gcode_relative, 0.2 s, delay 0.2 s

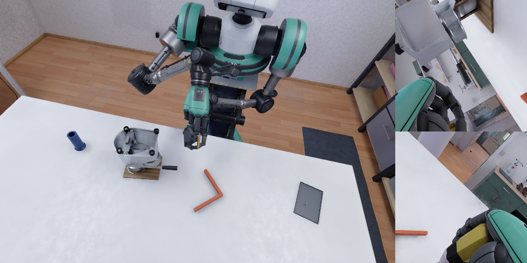R 484 -63 288, 16 0 -99, 98 14 15, 26, tips 15 23 124, 24 65 126, 7 64 125, -10 44 56, -22 42 51. L 490 -60 158, 85 49 -19, -50 87 4, 0, tips 18 -40 106, 19 -53 107, 7 -45 63, -10 -43 56, -22 -42 51. Base. Camera 925 -1 851, -60 -9 -80, -22 97 5

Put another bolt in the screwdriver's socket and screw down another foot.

T1 G91 G1 X-0.4 Y0.0 Z5.6 A0.0 B0.0 C0.0 S11.3
